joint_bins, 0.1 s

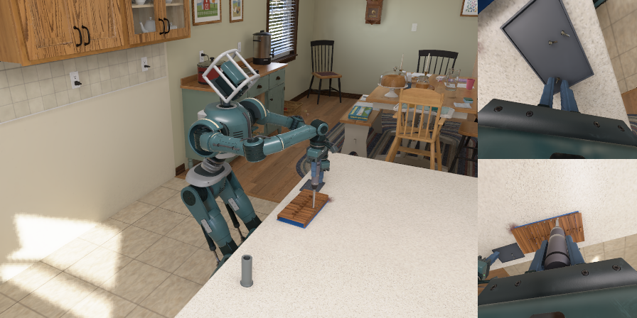R joints 96 19 -83 74 -87 101 59, 531 -79 238, 0 0 -100, -6 -100 0, 33. L joints 55 56 -67 103 70 -87 90, 440 283 27, 0 0 -100, -73 68 0, 14. Torso joints 342. Base. Camera 1035 -1652 985, -45 80 -39, 87 49 0

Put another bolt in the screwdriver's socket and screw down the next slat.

128 128 128 128 128 128 128 0 134 130 123 129 131 130 129 21 128 128 128 128
